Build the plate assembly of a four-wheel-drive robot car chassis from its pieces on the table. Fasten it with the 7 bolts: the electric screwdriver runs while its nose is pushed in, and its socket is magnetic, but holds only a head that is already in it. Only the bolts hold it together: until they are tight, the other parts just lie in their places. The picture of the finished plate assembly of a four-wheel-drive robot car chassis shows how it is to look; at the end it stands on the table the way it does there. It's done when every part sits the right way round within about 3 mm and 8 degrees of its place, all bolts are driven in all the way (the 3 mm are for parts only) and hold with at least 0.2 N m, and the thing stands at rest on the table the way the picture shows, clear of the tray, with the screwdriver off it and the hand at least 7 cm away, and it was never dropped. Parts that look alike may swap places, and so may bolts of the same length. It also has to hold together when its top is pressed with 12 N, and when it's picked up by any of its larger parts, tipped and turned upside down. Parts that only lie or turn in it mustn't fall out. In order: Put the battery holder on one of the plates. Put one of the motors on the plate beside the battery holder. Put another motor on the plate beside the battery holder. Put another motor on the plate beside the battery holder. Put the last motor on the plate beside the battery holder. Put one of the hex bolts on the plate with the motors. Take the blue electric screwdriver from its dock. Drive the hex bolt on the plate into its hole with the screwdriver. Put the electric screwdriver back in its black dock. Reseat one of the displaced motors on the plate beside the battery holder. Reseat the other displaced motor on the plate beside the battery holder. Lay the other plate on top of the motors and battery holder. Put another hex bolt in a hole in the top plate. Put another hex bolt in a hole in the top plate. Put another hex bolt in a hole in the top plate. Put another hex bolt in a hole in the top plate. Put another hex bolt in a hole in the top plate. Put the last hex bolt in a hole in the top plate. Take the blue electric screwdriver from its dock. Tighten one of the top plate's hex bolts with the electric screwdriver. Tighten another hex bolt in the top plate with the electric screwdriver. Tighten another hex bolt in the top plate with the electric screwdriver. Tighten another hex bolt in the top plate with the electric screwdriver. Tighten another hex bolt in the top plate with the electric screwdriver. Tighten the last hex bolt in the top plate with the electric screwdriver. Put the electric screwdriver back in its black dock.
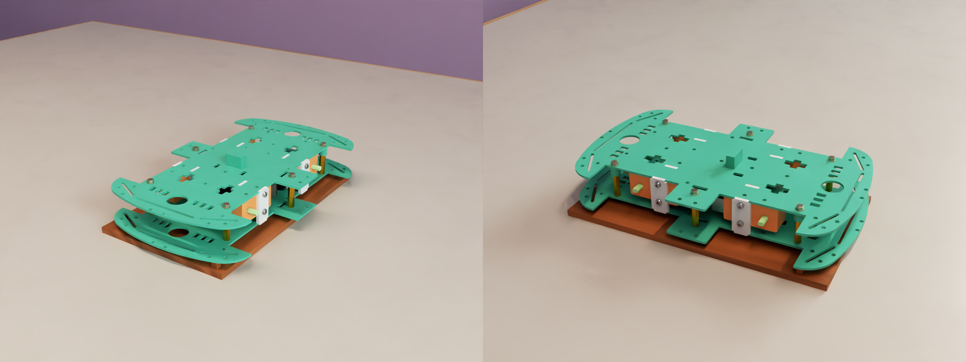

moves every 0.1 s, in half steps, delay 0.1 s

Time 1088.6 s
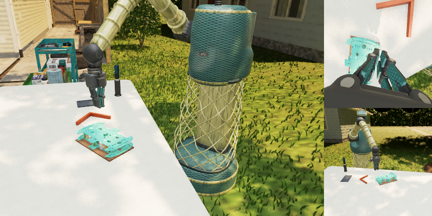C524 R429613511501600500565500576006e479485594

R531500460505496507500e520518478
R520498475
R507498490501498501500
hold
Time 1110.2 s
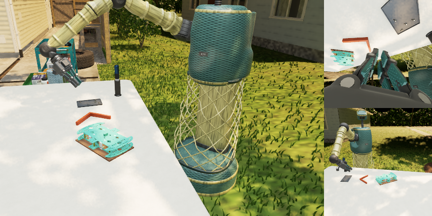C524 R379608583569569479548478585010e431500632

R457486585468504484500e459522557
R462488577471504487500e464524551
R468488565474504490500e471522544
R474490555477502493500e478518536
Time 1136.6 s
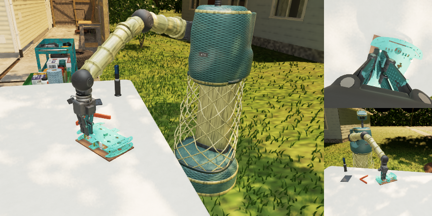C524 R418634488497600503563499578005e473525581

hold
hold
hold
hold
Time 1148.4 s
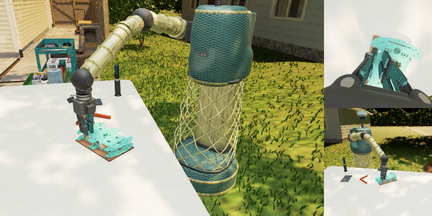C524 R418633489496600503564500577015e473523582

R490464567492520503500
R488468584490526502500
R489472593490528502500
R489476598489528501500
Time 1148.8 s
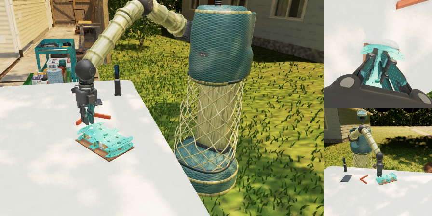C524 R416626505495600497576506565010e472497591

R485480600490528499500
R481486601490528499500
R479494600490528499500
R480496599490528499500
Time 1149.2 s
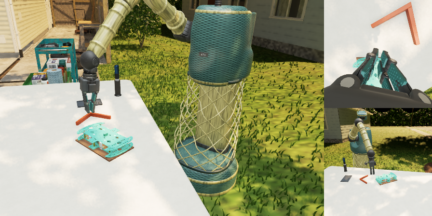C524 R413622526493599489588512547010e468481604

R480496599490528499500
R484496594489528498500
R483498593489528498500
R482500594489528498500
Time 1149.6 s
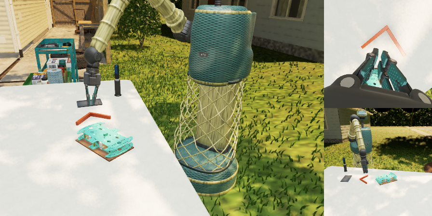C524 R409622547491598482596514526010e463471617

R486502593487528496500
R484504594487528496500
R482506597488528495500
R482508597487528494500
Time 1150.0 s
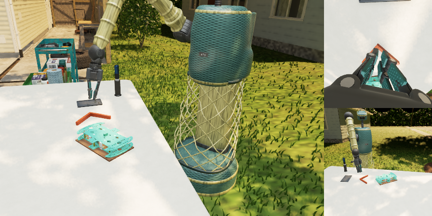C524 R405623567488596474599513504010e454466634

R483510596487528494500
R485510597487526494500
R486508595487526494500
R486512595487526494500
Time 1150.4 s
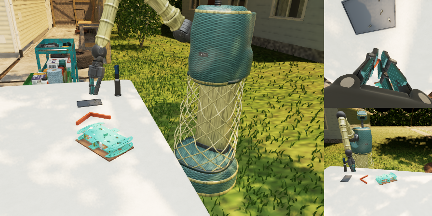C524 R402625588487594467598508483010e442465657

R491518590488524495500
R494524575491520495500
R494528557491516495500
R495526536494510497500
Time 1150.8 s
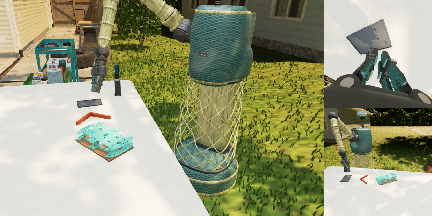C524 R399629606485591462594502466010e433470679

R498520517
R499512504
hold
hold
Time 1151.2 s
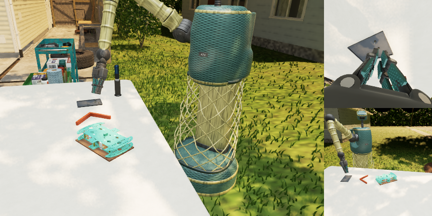C524 R399633610484590460593500463010e430473682

hold
hold
hold
hold
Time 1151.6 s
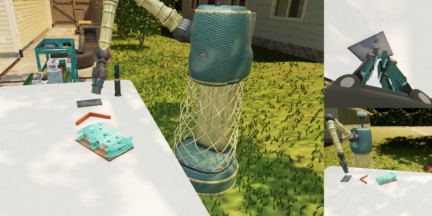C524 R399633610484590460593500463010e430473681

hold
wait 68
R501500499
R500504494
R495510490
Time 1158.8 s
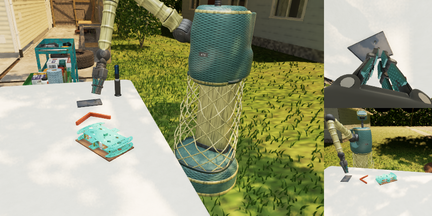C524 R399633609484590460593500463010e430473681

R491516483
R489522479
R490530475
R493534475
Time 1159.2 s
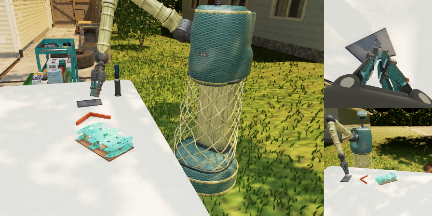C524 R396638605484591461593500463010e427478676

R495530485
R498520493
R500510497
R500504500
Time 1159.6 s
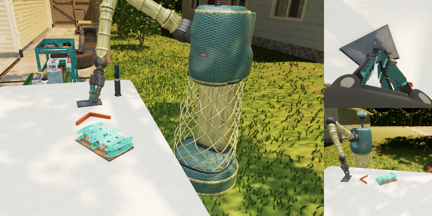C524 R396643603484591461593500463010e425483674

R500502500
hold
R501500499500500500495
R501500499500500500495
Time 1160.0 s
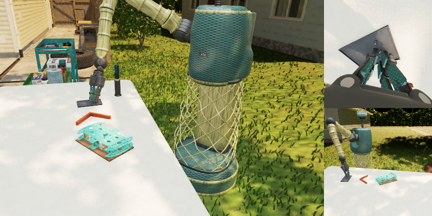C524 R395644603484590461593500463010e425483674

R501500499500500500495
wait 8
R500496500500502500500
R500490500500504500500
R500488500500510500500
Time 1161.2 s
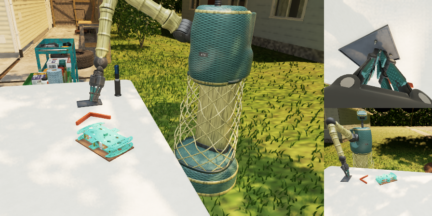C524 R395643603484591461593500462006e425482674

R499490501500518500500
R499492501500526500500e510486477
R497496503500532500500
R499498504500534500500
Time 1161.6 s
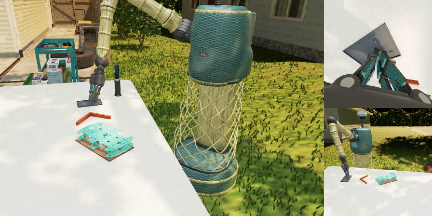C524 R395641603478590463586500449006e427479669

R499498504501536501500
R499496501501536501500
R499496501500536500500
R500496503500536500500
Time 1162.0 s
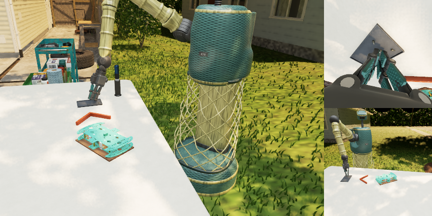C524 R394641604469591471569500428006e432477660

R500498503500534500500
R499500501501534501500e522494452
R499500504501536501500
R500500503500536500500
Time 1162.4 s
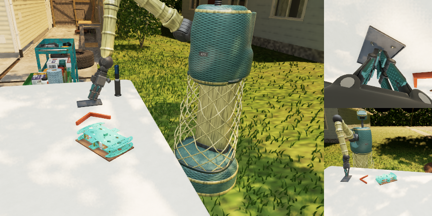C524 R394641605463590480548500412006e436475650

R499500501500536500500
R499500501500536500500
R499500501500536500500
R499502501500532500500
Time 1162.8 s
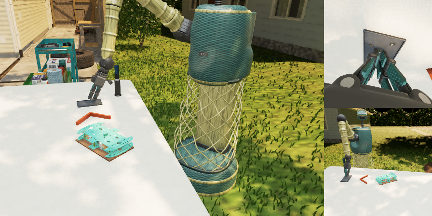C524 R393641605459590490523500403006e443474637

R497504500500526500500
R500508500501516501500
R501508501503508500500
R501506501
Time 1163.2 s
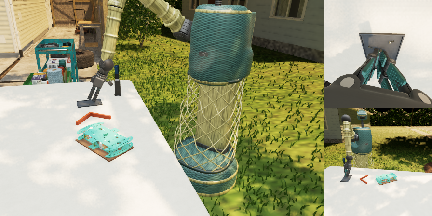C524 R393643605457590497507500400006e448476628

R500504500500502500500
hold
hold
hold
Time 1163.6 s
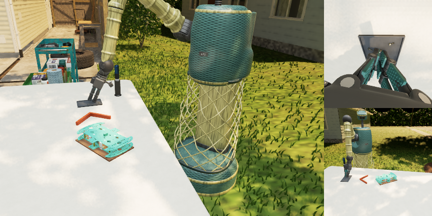C524 R393643606458591498505500400006e448477627

hold
hold
R500500500500500500505
hold
hold
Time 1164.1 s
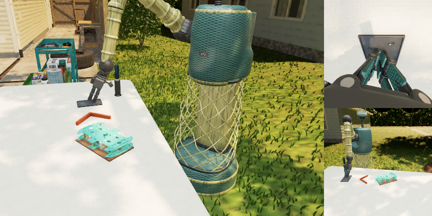C524 R393643605458591498505500400011e448477627

hold
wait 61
R501496499
R503490500499500501503
R504476501499500504500
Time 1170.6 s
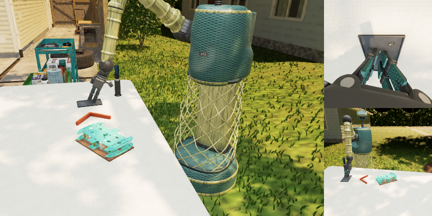C524 R393643605457590498505500400012e448476628

R507460501500500508496
R513446498501502517500
R518438495500502524500
R521446498500502530500
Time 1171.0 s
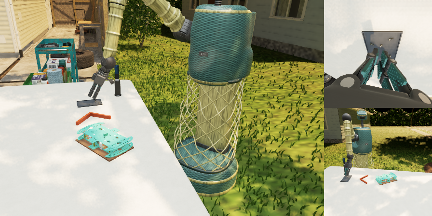C524 R395634605449586498504500400010e452468632

R521462500500504533500
R524480500500504535500
R524490500499502537500
R524500500499502537500
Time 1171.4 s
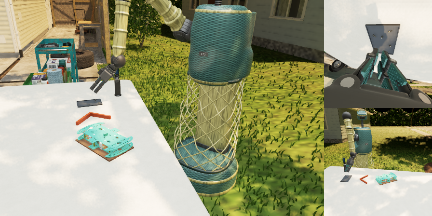C524 R399627605432574499502501400010e454467631

R523506502499504534500
R520514502498502528500
R516518501498502523500
R510520501499500516500e497542465
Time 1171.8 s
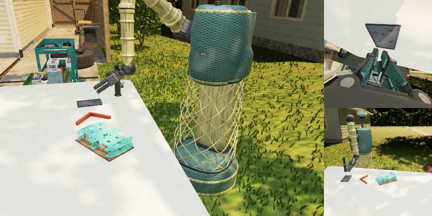C524 R403627605417556500501500400010e456475619

R503518500
R500512500
hold
hold
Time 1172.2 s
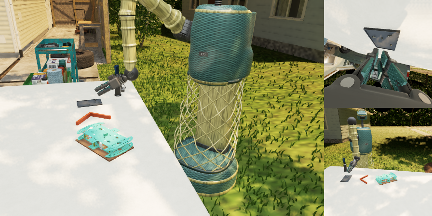C524 R404631605413550499501500400010e455482614

R501500501
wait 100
R500500500
R496504499
R492508500
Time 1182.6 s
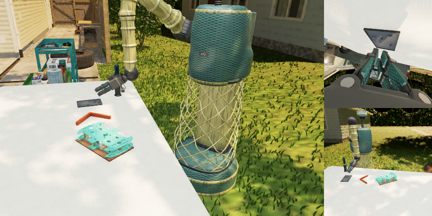C524 R404631605413550499501500400010e455482614

R483518501
R477526501500498500500
R476534500500496500500
R477536498
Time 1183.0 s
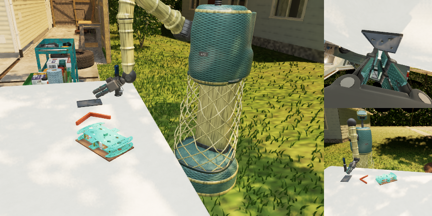C524 R399637606413550498502500400010e451488614

R482532499500498500500
R489522501
R496514502
R500506500
